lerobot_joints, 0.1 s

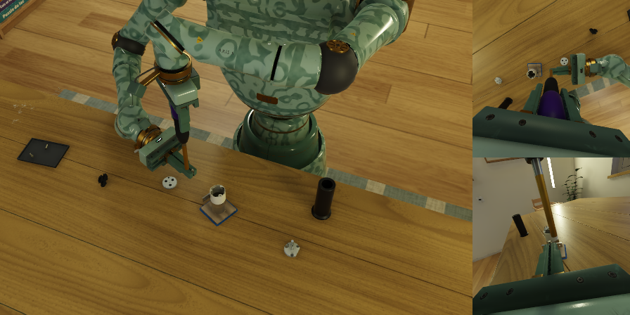R joints 13 40 -29 108 -77 43 -93, 443 -96 78, 34 93 -14, 94 -34 0, 2. L joints 110 -5 -84 78 138 -119 82, 454 -95 266, 1 -1 -100, -66 -75 0, 35. Torso joints 264. Base. Camera 1075 285 989, -60 -25 -76, -37 93 -1
{"right_j1.pos": 13.0, "right_j2.pos": 40.3, "right_j3.pos": -28.6, "right_j4.pos": 108.4, "right_j5.pos": -76.9, "right_j6.pos": 42.9, "right_j7.pos": -92.5, "right_grip.pos": 2, "left_j1.pos": 110.2, "left_j2.pos": -4.7, "left_j3.pos": -84.2, "left_j4.pos": 77.9, "left_j5.pos": 137.8, "left_j6.pos": -118.6, "left_j7.pos": 82.4, "left_grip.pos": 31, "t1.pos": 264.2, "forward.pos": 0.0, "left.pos": 0.0, "turn_left.pos": 0.0}

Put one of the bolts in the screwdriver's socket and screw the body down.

{"right_j1.pos": 13.0, "right_j2.pos": 40.3, "right_j3.pos": -28.6, "right_j4.pos": 108.4, "right_j5.pos": -76.9, "right_j6.pos": 42.9, "right_j7.pos": -92.5, "right_grip.pos": 3, "left_j1.pos": 109.8, "left_j2.pos": -3.5, "left_j3.pos": -84.5, "left_j4.pos": 80.3, "left_j5.pos": 137.3, "left_j6.pos": -117.9, "left_j7.pos": 83.2, "left_grip.pos": 0, "t1.pos": 264.2, "forward.pos": 0.0, "left.pos": 0.0, "turn_left.pos": 0.0}
